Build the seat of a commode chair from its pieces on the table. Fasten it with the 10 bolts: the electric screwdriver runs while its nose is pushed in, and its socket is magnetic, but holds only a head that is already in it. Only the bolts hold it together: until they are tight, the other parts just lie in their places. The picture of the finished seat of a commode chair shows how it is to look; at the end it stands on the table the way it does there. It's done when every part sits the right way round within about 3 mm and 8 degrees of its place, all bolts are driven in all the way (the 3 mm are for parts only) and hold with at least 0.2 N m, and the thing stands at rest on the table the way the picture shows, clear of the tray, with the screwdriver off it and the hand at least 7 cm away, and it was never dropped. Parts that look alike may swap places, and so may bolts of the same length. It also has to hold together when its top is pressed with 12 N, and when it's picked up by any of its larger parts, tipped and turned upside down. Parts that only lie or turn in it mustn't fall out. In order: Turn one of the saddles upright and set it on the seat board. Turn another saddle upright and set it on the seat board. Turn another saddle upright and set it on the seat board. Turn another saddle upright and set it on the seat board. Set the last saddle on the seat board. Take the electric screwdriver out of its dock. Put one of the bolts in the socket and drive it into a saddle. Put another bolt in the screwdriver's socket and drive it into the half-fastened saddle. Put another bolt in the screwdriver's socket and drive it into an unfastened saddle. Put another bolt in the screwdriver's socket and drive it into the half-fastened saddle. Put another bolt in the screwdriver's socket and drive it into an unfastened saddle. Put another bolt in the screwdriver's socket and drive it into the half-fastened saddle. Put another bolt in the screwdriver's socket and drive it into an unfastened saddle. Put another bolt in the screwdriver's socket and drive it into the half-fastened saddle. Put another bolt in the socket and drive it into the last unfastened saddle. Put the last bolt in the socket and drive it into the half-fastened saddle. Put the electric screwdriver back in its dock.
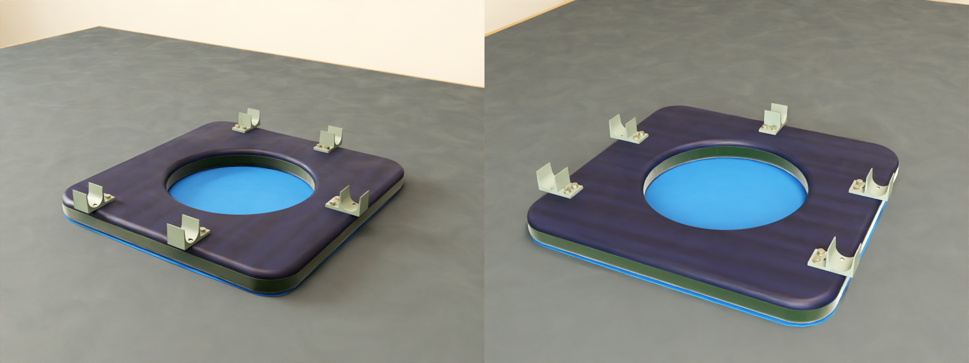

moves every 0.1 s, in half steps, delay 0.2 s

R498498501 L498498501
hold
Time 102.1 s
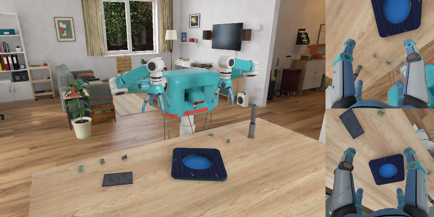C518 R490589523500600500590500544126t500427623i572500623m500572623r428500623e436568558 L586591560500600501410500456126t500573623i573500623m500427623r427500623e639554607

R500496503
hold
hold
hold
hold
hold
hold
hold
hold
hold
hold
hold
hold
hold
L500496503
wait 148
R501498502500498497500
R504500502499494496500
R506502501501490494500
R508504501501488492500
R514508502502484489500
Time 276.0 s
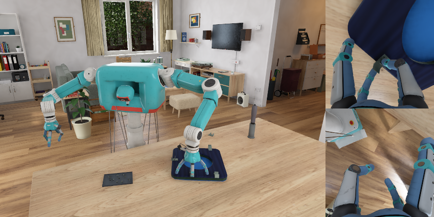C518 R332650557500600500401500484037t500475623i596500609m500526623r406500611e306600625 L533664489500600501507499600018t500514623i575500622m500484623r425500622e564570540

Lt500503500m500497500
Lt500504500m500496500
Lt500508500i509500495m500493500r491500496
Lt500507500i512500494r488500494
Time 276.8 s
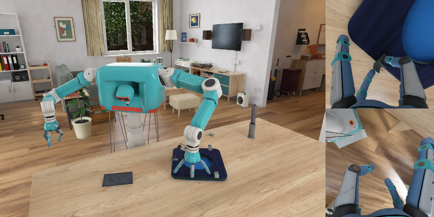C518 R332650557500600500401500484037t500475623i596500609m500526623r406500611e306600625 L533664489500600501507499600036t500524623i587500616m500475623r414500617e564570540

hold
Li503500497r498500498
Li503500497
Li503500497
Li506500495r497500497
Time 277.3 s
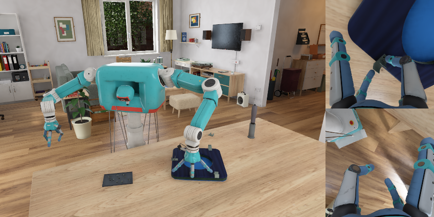C518 R332650557500600500401500484037t500475623i596500609m500526623r406500611e306600625 L533664489500600501507499600038t500526623i592500612m500474623r406500610e564570540

hold
Li503500497
Li502500498
Lr498500498
Li503500497
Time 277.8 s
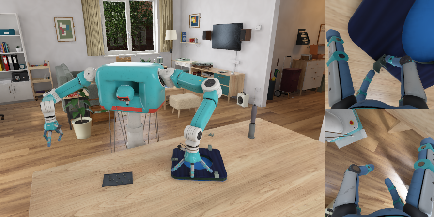C518 R332650557500600500401500484037t500475623i596500609m500526623r406500611e306600625 L533664489500600501507499600038t500526623i595500610m500474623r406500610e564570540

hold
hold
Li502500498
hold
Lr497500497
hold
hold
Li502500498
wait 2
Li502500498
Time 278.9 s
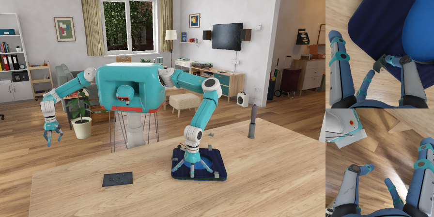C518 R332650557500600500401500484037t500475623i596500609m500526623r406500611e306600625 L533664489500600501507499600038t500526623i593500612m500474623r406500610e564570540

hold
hold
Li502500498
hold
Li502500498
Li505500496
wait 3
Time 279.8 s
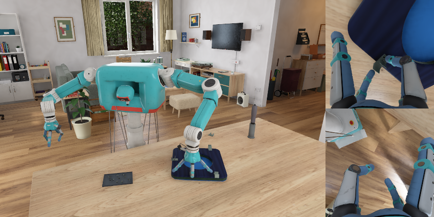C518 R332650557500600500401500484037t500475623i596500609m500526623r406500611e306600625 L533664489500600501507499600038t500526623i593500611m500474623r406500610e564570540

hold
hold
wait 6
L501486502
L501470502
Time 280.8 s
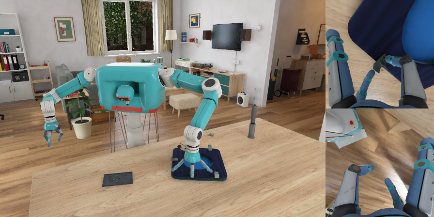C518 R332650557500600500401500484037t500475623i596500609m500526623r406500611e306600625 L533664489500600501507499600038t500526623i596500609m500474623r406500610e564570540

L500460500
L500460500
L501472502
L498484501
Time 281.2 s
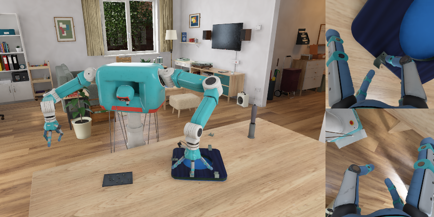C518 R332650557500600500401500484037t500475623i596500609m500526623r406500611e306600625 L533660489500600501507499600038t500526623i596500609m500474623r406500610e565567541

L500494500
hold
hold
hold
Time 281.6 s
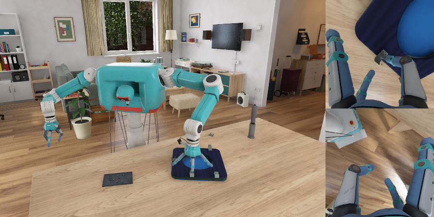C518 R332650557500600500401500484037t500475623i596500609m500526623r406500611e306600625 L533656489500600501507499600038t500526623i596500609m500474623r406500610e566565542

hold
R502496499 L502496503 B501500505
R507496490500498500500 L513496510500498500500 B502500516
R517498475500494500500 L531496522500492500500 B504500531
R527496465500490500500 L548496534498490501500 B506501543
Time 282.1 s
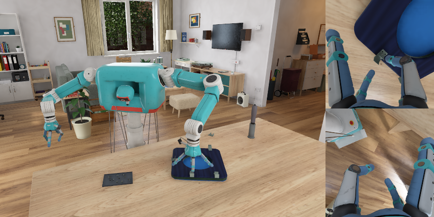C518 R332650556500600501401500483037t500475623i596500609m500526623r406500611e306600624 L535656489500600501506499600038t500526623i596500609m500474623r406500610e566565542

R531496462500488500500 L549498536498490501500 B507503552
R531498465500490500500 L543498535500490500500 B509504561
R531496472500492500500 L539498533500492500500 B511506565
R526496481500494500500 L528498524501494502500 B511508564
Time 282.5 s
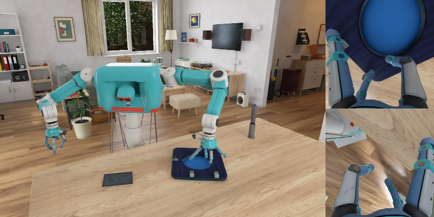C518 R348650531500600501408501462037t500475623i596500609m500526623r406500611e310602598 L560656509500600500484500599038t500526623i596500609m500474623r406500610e579562562

R517498493 L516498511 B511510562
R505498504 L507498500500502500500 B510513555
R500498510500504500500 L503496488 B509515549
R492496513498506501500 L499496478500504500500 B508518542
